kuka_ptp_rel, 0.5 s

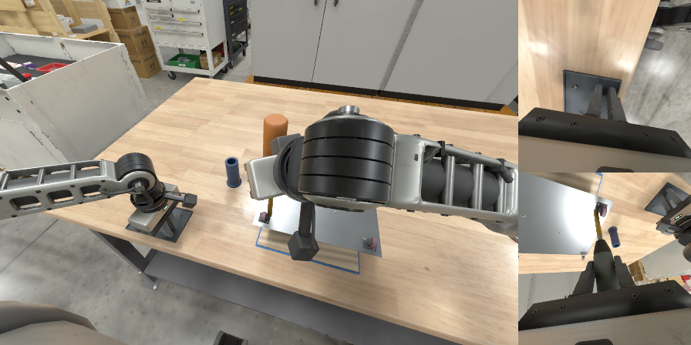R joints 73 12 -75 129 41 -98 70, 364 67 244, 57 36 -74, -53 85 0, 34. L joints 28 72 -55 120 -117 77 -47, 319 315 16, 0 0 -100, -100 4 0, 11. Torso joints 393. Base. Head 16 46. Camera 118 22 507, 67 19 -72, 27 -96 0

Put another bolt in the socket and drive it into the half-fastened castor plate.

R: GRIP(0.0)
L: PTP_REL {A1 -0.69, A2 2.55, A3 0.47, A4 -1.38, A5 1.80, A6 -2.31, A7 -2.93}
